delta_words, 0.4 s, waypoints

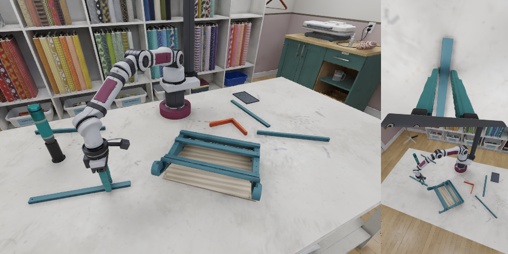R -272 543 458, 1 100 0, 23 0 -97, 24. Camera 564, 0 56 83, 100 0 0

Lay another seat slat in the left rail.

R up 2 tipleft 1 close 24
